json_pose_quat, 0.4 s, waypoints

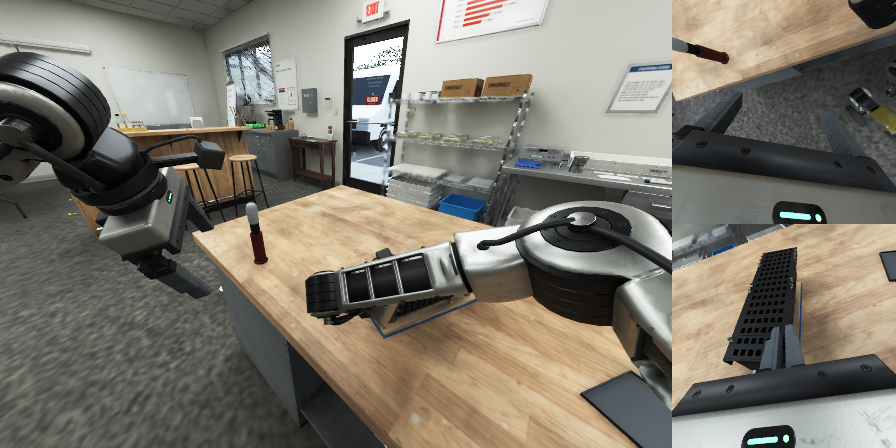R 518 -22 126, 66 -59 -46, -66 -75 1, 6. L 347 281 289, 42 0 -91, -78 -51 -36, 108. Base. Camera 129 22 478, 87 22 -45, 24 -97 0
{"right": {"position": [0.518, -0.022, 0.126], "rotation": [0.187, 0.799, -0.301, 0.486], "gripper": 0.006}, "left": {"position": [0.347, 0.281, 0.289], "rotation": [0.105, -0.849, 0.483, -0.188], "gripper": 0.108}, "base": [0.000, 0.000, 0.000]}

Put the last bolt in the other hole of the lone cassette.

{"right": {"position": [0.518, -0.023, 0.126], "gripper": 0.000}}
